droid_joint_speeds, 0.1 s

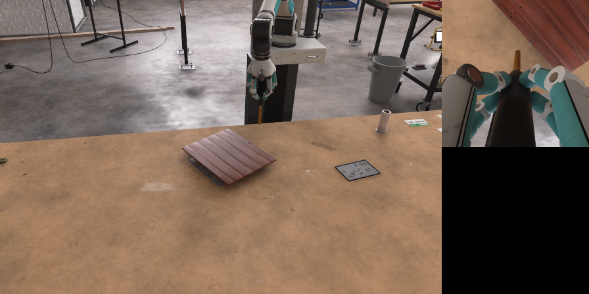R joints 24 41 68 2 73 132, 652 -259 271, -3 5 -100, -92 -38 0, 27, tips 0 -22 146, 21 -7 147, 12 17 146, -12 17 146, -20 -7 146. Torso joints 672. Base. Camera 1864 -585 864, -82 11 -56, 14 99 0

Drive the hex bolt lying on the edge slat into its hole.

[0.21, 0.45, -0.62, -0.08, 0.24, 0.37, 0.93, 0.000, 0.000, 0.000, 0.000, 0.000, 0.000, 0.000, 0.000, 0.000, 0.000, 0.000, 0.000, 0.000, 0.000, 0.000, 0.000, 0.000, 0.000, 0.00]
